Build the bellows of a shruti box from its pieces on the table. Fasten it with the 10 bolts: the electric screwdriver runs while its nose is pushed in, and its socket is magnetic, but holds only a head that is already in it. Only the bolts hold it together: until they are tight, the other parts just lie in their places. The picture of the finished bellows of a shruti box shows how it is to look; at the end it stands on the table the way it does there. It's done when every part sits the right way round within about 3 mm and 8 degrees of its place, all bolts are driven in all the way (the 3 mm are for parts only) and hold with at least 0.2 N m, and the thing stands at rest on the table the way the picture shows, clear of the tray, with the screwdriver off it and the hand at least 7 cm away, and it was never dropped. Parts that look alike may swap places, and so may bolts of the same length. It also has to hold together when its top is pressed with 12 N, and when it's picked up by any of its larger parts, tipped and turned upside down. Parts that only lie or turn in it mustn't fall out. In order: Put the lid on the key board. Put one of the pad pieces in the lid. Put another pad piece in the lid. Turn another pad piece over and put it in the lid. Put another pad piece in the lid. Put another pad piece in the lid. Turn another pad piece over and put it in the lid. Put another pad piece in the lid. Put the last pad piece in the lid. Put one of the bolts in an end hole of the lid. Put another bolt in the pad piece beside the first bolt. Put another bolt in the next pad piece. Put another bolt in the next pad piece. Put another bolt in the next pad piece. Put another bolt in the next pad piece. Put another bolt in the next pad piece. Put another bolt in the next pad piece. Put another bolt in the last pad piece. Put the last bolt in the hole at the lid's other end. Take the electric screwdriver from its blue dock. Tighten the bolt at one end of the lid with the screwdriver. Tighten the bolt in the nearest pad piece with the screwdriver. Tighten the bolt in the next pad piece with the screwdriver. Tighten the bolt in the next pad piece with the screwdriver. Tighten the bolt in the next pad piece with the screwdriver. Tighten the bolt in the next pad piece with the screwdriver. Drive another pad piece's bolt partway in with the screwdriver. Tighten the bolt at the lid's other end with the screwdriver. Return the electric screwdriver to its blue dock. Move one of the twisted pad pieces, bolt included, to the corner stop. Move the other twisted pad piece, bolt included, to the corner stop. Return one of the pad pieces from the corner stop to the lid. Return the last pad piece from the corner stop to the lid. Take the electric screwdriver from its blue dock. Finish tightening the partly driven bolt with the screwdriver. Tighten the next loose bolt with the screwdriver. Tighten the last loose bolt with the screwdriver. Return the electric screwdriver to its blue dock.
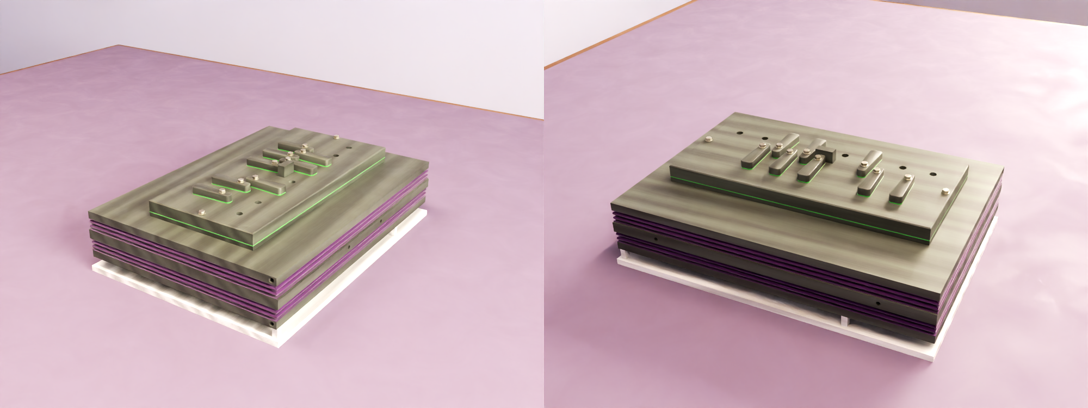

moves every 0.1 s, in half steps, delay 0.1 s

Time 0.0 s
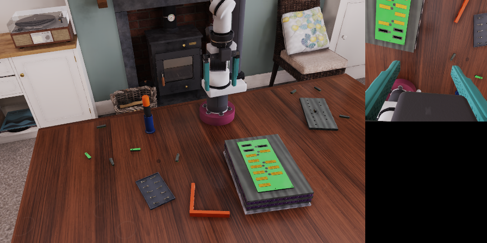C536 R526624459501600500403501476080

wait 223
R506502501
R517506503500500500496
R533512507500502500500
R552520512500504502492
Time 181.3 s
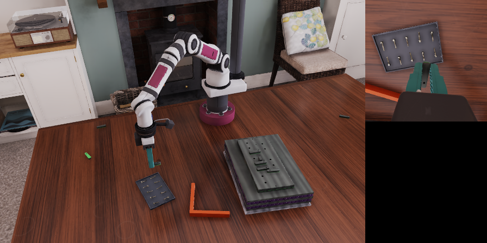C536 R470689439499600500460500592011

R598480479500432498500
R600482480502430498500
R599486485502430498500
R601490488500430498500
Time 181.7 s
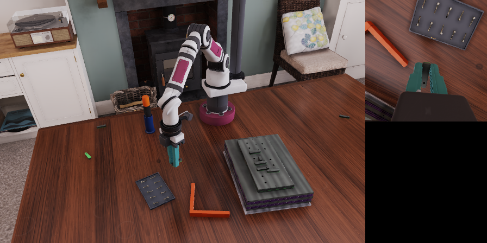C536 R489685435499600500424499565011

R598490495500430498500
R595486501502430498500
R597486509502428498500
R596488519502428498500
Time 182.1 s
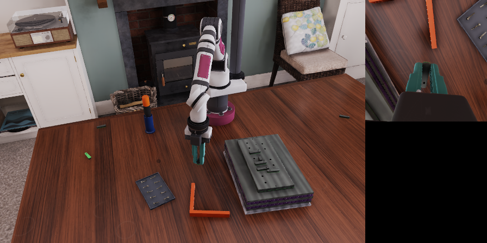C536 R510682435499600500401499517011

R593492524502430498500
R591496524502430498500
R589498527502430498500
R586498533502430498500
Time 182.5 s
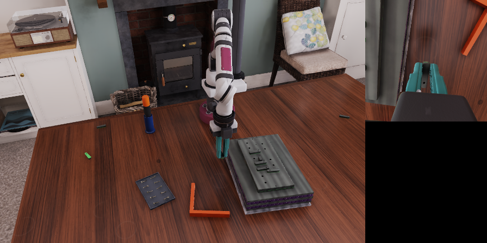C536 R533681441499600500409499458011

R581500538502430498500
R575504541500430498500
R572506546502430498500
R572508549502428498500
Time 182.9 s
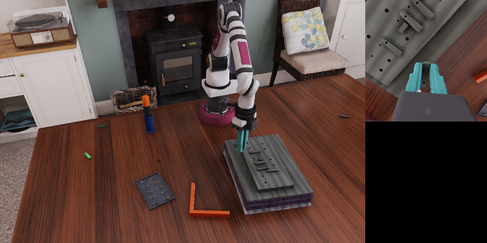C536 R548681449499600500437499422011

R571510552502430498500
R565512553502432498500
R554514550502436498500
R543516544502446500500
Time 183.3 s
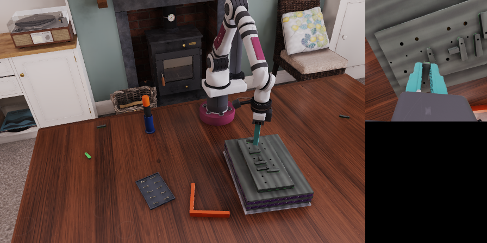C536 R563684462499600500490500400011

R532518534502460500500
R521522521502474498500
R512520510502486498500
R503512504
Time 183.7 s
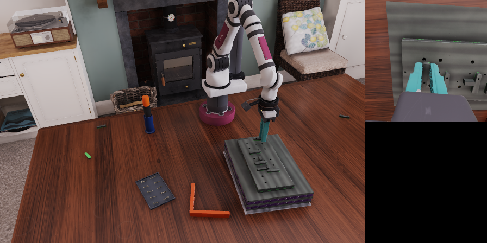C536 R568688467499600500512500401011

R498508502
hold
R500500500
hold
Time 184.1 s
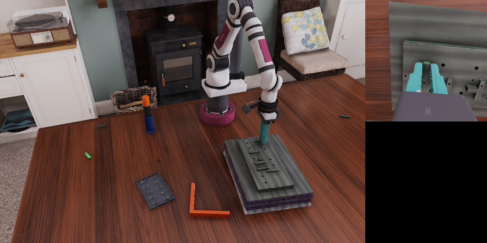C536 R568689467500600501512501401011

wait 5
R500502500500498500500
R500504500
R500506500500498500500
R500510500498496500500
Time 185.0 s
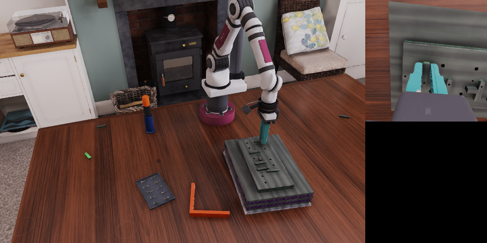C536 R568690467500600501514501401011

R500512500498494500500
R500510500500496500500
R500508500
R500506500
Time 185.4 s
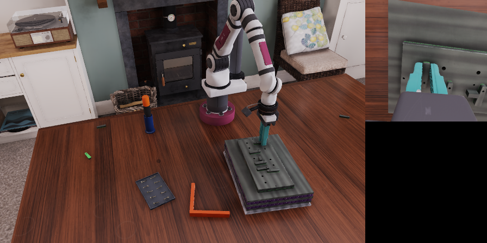C536 R568692467500600500516500401011

R500504500
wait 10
R500502500500500500506
hold
R500500502
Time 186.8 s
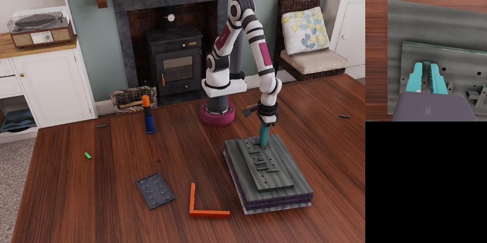C536 R568693467500600500516500401017

hold
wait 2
R500498500
R500492500
R500484498
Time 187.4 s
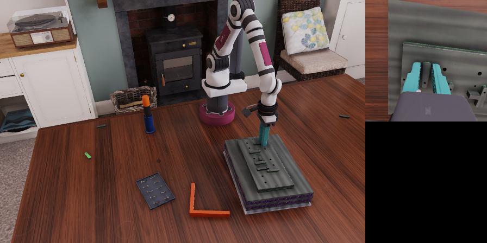C536 R568692468500600500516500401017

R500476498
R500472500
R500476500
R500484498
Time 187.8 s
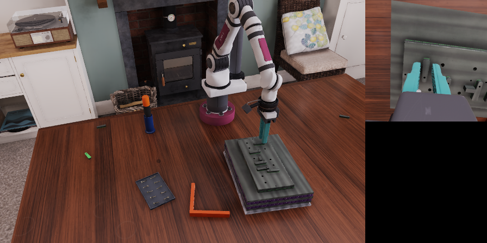C536 R568687467500600500516500401017

R500492498
hold
hold
hold
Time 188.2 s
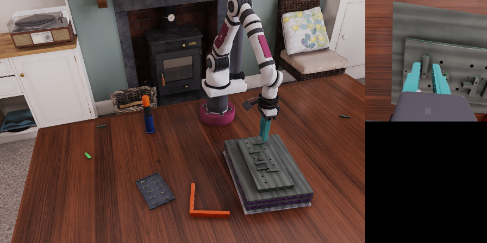C536 R568685467500600500516500401017

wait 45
R498498498
R493496493500504500500
R485492482498512498505
R470490466498520498500
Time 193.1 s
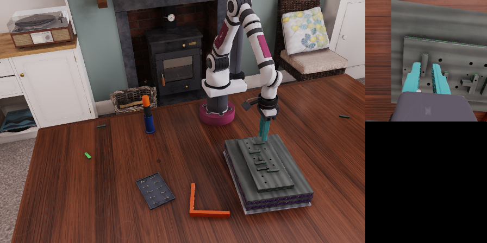C536 R566684465500600500512500401017

R454490449498530498500
R436488437498540498500
R424488431496544499500
R417492434494546499500
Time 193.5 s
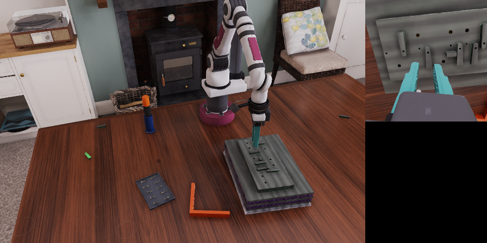C536 R554682452502600498485498401022

R416494440494546499505
R414496442494546499500
R411498445496544499500
R406498452496544501500
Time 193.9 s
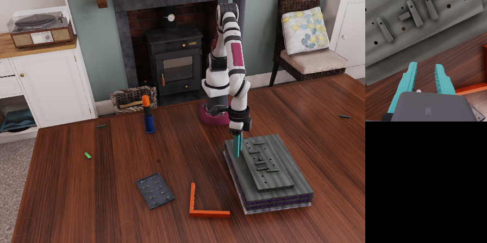C536 R532681438503600494449497414027

R401498461494544501505
R398496467494542501500
R394498470494540501500
R393502476494540501500
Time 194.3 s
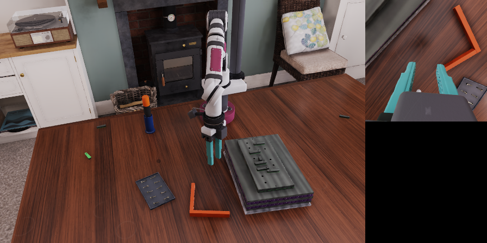C536 R510681431502599490425495434032

R394506484494540501504
R394508492494540501500
R392510498496540499500
R393512502496540501500
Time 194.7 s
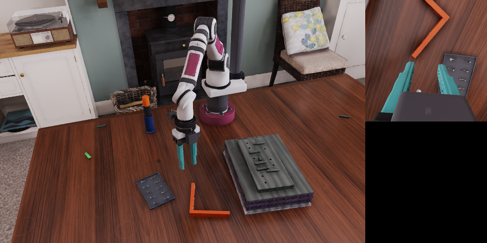C536 R487682429500599487409495459036

R398514506494538501504
R399516512494538501500
R398518518496536501500
R396518522496536501500
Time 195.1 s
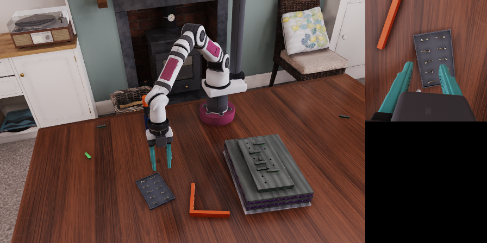C536 R468686432497599485402495482040

R397516526494536501504
R399514528494536503500
R399514530496536503500
R397516538496534501500
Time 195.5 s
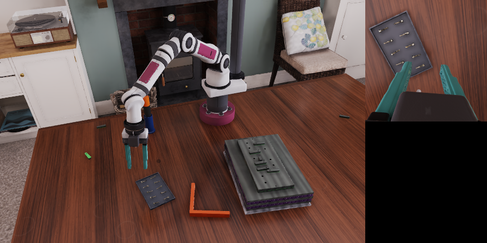C536 R446689437493598483401495509044

R398518546494534501504
R403520552494534503500
R405520555496534503500
R408520559496534501500
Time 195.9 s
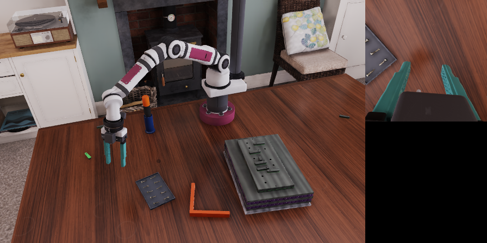C536 R424693448489598481406496534048

R413520562496534501504
R415520566494532503500
R416520570494532503500
R420518573496532503500
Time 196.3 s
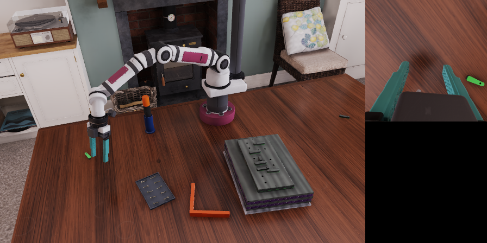C536 R404698464484597481419498558052

R427520574496530501503
R432522569496528501500
R440526560496524503500
R456526543498518502500
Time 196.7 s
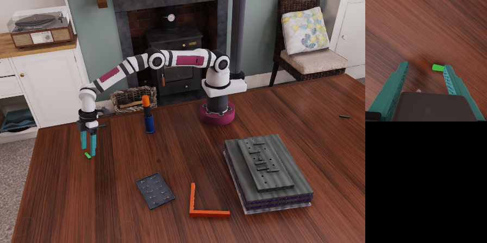C536 R391702477481596481430500571055

R474522528498512502500
R488516516500506502500
R497510505
R500506500
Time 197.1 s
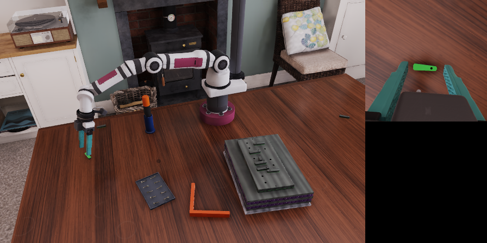C536 R388706481480596482434500575055

hold
hold
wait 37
R500502500
R502508500
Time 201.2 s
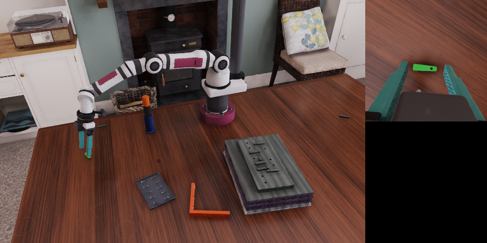C536 R388706481479596482434500575055

R502514502
R500516502
R500518502500498500500
R500520500
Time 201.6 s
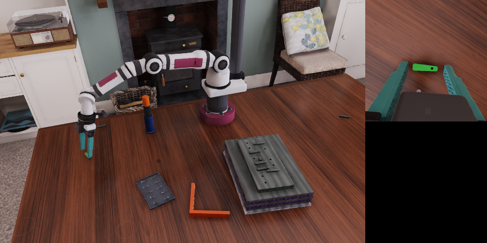C536 R388709481479596482434500575055

R500518500
R500514500
R500508500
R502504500
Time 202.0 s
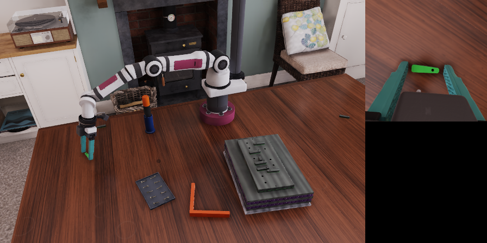C536 R388713481480596482433500575055

R502502500
hold
hold
R500500500500500500496
hold
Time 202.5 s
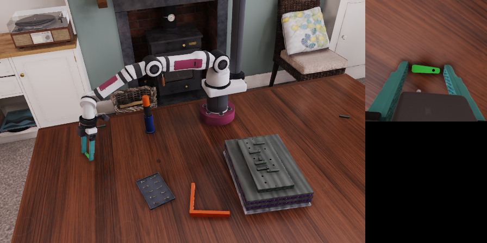C536 R388713481479596482433500575055

R500500500500500500496
hold
R500500500500500500496
hold
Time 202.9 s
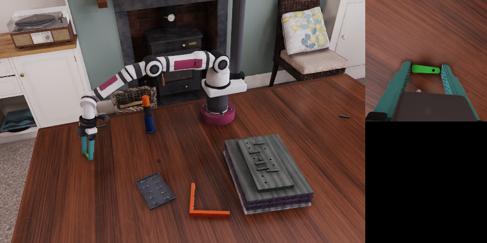C536 R388713481479596482433500575043

R500500500500500500496
hold
R500500500500500500496
R500500500500500500505
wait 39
R500494500
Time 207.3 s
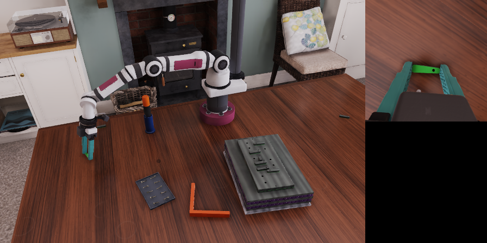C536 R388713481479596482433500575043

R502488500
R510478498
R522470499500502500500
R538460498502506500500
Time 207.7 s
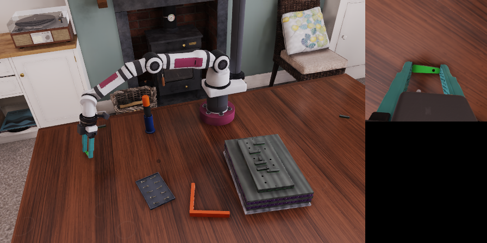C536 R391707481478596482434499575043

R554460496502508498500
R570468493502508498500
R582484491502508498500
R586506491502510498500
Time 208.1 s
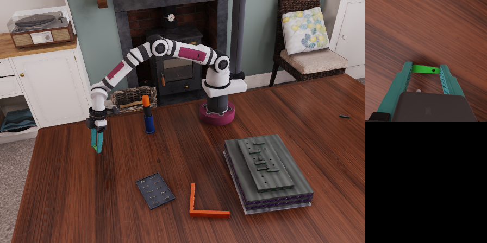C536 R407702480477596484440499580043

R579524490499510496500
R564534492499508496500
R548538495500504498500
R530534495500502500500
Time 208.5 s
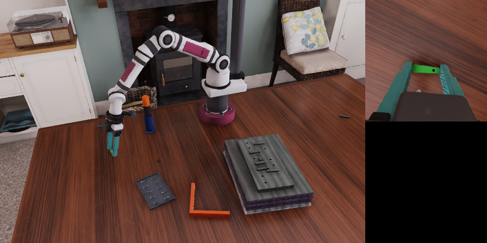C536 R418708478477596485443499582043

R518526497
R510518498
R504512499
hold
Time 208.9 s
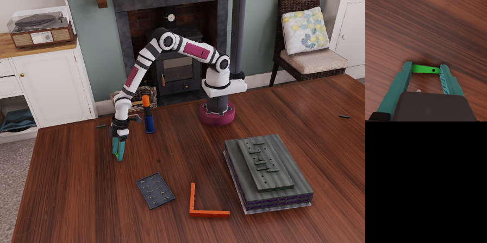C536 R421713478477596485444499583043

R500502500
hold
R500500500500500500515
R500500500500500500509
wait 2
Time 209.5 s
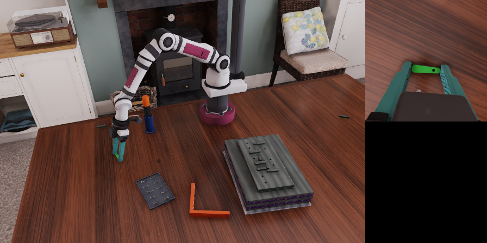C536 R421713478477596485444500583058

hold
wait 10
R500498500
R500492500
R500486500
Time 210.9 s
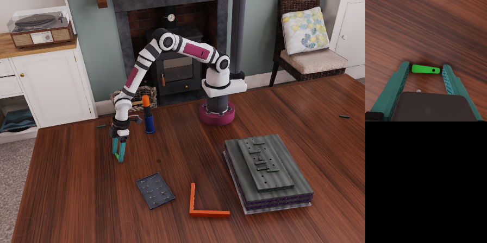C536 R421713478477596485444500583052

R500476500500504498500
R500470500497510496497
R502468500497522492507
R504472497496536488505
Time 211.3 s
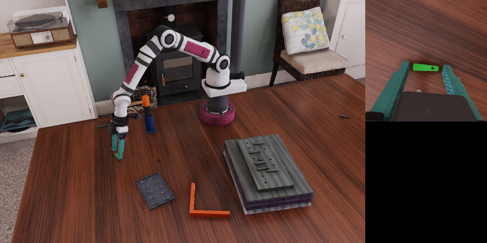C536 R421706478478597485451502587049

R503482495496550486505
R505490493495560483500
R505494493495566483495
R503496495496568484500
